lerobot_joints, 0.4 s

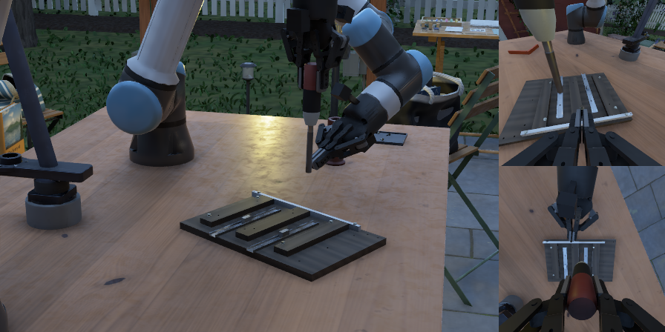R joints 39 19 77 96 90 -21, 466 83 1042, 0 0 -100, 87 -50 0, 31. L joints -3 23 105 79 50 28, 473 154 874, -55 -67 -50, -77 64 0, 2. Camera 687 -1263 1324, -23 92 -31, 97 24 0
{"right_j1.pos": 39.1, "right_j2.pos": 19.5, "right_j3.pos": 76.7, "right_j4.pos": 96.3, "right_j5.pos": 89.9, "right_j6.pos": -21.0, "right_grip.pos": 37, "left_j1.pos": -3.2, "left_j2.pos": 23.3, "left_j3.pos": 105.2, "left_j4.pos": 78.8, "left_j5.pos": 50.2, "left_j6.pos": 28.3, "left_grip.pos": 2}

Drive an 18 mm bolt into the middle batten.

{"right_j1.pos": 42.5, "right_j2.pos": 26.7, "right_j3.pos": 63.7, "right_j4.pos": 91.0, "right_j5.pos": 89.5, "right_j6.pos": -17.7, "right_grip.pos": 12, "left_j1.pos": -11.9, "left_j2.pos": 38.0, "left_j3.pos": 94.0, "left_j4.pos": 53.7, "left_j5.pos": 52.3, "left_j6.pos": 7.3, "left_grip.pos": 0}
